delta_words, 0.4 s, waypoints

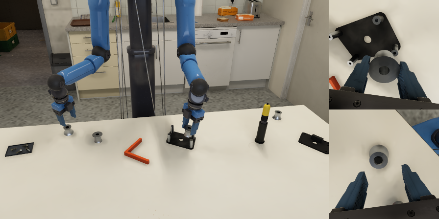R -479 704 1147, 1 98 20, 49 -18 85, 62. L 119 696 1053, -14 99 6, 59 13 -80, 49. Base. Camera 802, 0 49 87, 100 -1 0

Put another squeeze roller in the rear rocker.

R left 11 down 1 ccw 2 tipleft 3 L right 13 down 3 near 8 tipnear 3 cw 5 tipright 7 close 10 B500500500
